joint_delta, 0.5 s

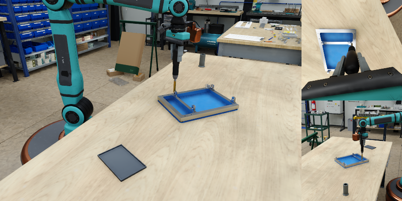R joints -10 -6 104 0 82 -46, 589 94 218, -1 -1 -100, -83 56 0, 35. Base. Camera 826 -944 518, -30 85 -44, 94 33 0

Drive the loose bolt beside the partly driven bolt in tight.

R518512456500531481465 B500500500
